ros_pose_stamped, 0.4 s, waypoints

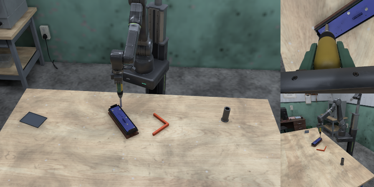R 472 45 222, 0 -1 -100, 87 49 0, 36. Base. Camera 1659 827 1344, -68 -37 -64, -46 89 -2
pose: {position: {x: 0.4718, y: 0.0445, z: 0.2218}, orientation: {x: 0.505, y: 0.863, z: -0.002, w: 0.003}}
gripper: {position: 0.0356}
base: {forward: 0.0000, left: 0.0000, turn_left: 0.000}

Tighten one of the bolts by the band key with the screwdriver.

pose: {position: {x: 0.4730, y: 0.0424, z: 0.2214}, orientation: {x: 0.505, y: 0.863, z: 0.000, w: 0.003}}
gripper: {position: 0.0000}
